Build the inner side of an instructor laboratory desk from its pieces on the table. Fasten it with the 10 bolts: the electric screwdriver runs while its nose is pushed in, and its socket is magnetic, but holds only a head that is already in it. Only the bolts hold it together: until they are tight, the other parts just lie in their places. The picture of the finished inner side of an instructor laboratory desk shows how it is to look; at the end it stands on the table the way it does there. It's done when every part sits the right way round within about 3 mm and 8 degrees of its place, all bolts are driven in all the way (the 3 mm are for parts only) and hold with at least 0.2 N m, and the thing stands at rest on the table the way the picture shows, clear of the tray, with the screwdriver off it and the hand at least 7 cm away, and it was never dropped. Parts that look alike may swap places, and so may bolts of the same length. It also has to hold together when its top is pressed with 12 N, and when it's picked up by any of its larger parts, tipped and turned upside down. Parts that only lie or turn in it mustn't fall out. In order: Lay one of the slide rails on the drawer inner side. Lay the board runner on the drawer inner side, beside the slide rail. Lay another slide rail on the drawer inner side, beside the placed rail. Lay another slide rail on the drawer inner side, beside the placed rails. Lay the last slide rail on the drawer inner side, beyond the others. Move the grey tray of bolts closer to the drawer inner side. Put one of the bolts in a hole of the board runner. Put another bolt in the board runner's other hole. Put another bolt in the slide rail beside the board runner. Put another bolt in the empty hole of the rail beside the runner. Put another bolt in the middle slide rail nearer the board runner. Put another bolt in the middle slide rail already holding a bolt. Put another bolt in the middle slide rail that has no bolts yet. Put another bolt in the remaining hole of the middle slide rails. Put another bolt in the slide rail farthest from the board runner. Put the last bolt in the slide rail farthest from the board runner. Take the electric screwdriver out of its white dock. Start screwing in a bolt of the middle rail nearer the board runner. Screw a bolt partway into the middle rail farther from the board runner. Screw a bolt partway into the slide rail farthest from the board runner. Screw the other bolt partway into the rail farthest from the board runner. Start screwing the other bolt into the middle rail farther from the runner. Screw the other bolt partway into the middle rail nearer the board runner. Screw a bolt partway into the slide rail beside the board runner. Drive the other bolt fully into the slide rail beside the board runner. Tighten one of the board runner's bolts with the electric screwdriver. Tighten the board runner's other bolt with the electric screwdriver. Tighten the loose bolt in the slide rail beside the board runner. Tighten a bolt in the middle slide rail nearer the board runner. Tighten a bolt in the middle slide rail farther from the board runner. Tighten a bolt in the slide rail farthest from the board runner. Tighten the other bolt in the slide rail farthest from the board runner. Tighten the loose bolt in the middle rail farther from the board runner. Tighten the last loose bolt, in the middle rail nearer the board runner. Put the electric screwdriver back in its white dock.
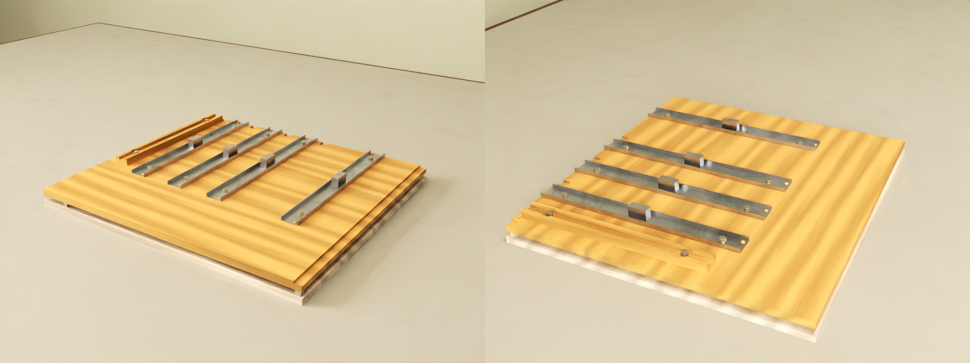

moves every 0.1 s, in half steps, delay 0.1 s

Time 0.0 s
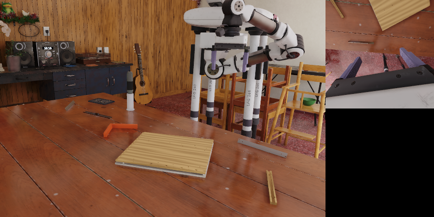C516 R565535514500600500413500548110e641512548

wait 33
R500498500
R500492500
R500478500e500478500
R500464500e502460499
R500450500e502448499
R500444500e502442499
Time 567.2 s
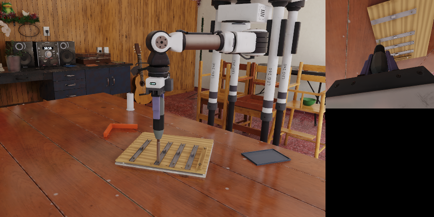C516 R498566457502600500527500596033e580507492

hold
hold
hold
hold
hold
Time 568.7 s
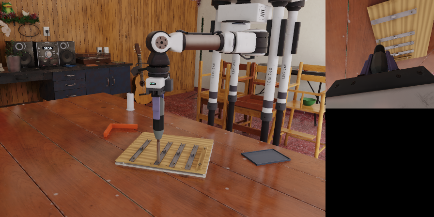C516 R498566457501600500527500596033e580507492

hold
hold
hold
hold
hold
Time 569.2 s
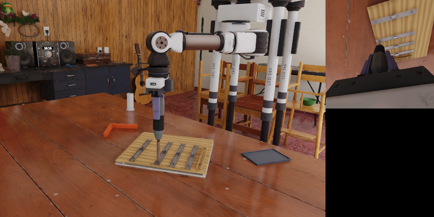C516 R498566457501600500527500596033e580507492

hold
hold
hold
hold
hold
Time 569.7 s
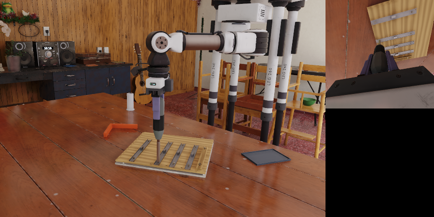C516 R498566457501600500527500596033e580507492

hold
hold
hold
hold
hold
hold
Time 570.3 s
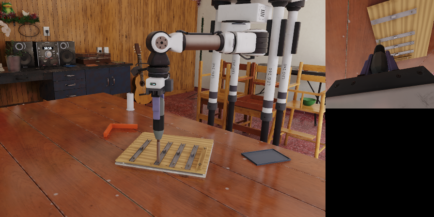C516 R498566457501600500527500596033e580507492

hold
hold
hold
hold
hold
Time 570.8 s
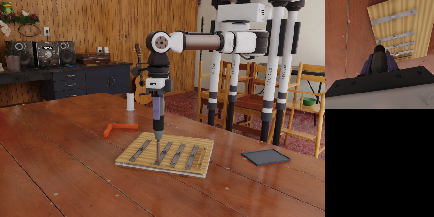C516 R498566457501600500527500596033e580507492

hold
hold
hold
hold
hold
